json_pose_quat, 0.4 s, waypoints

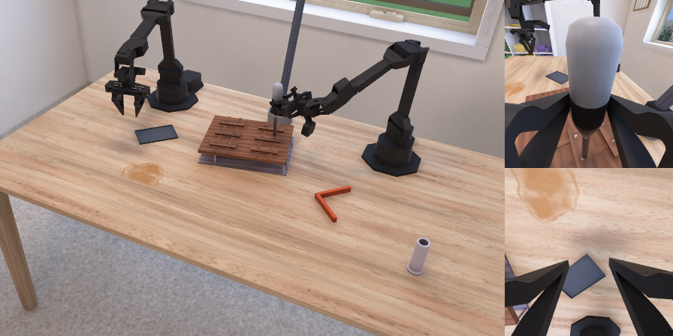R 448 -396 156, 0 0 -100, 19 -98 0, 48. L 229 61 213, -20 -94 -28, -98 21 0, 36. Camera 1721 614 1085, -74 -31 -59, -42 91 4
{"right": {"position": [0.448, -0.396, 0.156], "rotation": [0.002, 0.996, 0.094, -0.001], "gripper": 0.048}, "left": {"position": [0.229, 0.061, 0.213], "rotation": [0.467, 0.503, -0.621, 0.379], "gripper": 0.036}}

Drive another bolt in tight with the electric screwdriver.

{"right": {"position": [0.448, -0.395, 0.156]}, "left": {"position": [0.229, 0.064, 0.209], "rotation": [0.467, 0.504, -0.619, 0.380], "gripper": 0.026}}
